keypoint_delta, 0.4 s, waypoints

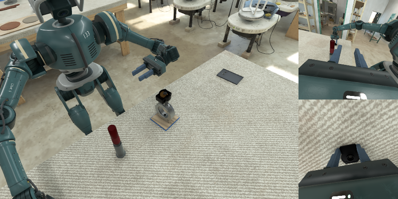R -418 824 162, 0 100 0, -92 0 39, 50. L -77 519 640, -78 9 -62, -63 0 78, 40. Base. Camera 836, -4 73 69, 100 5 0

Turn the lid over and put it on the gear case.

R499480499497500505507500499 L485512485491485510509507490 B500500500
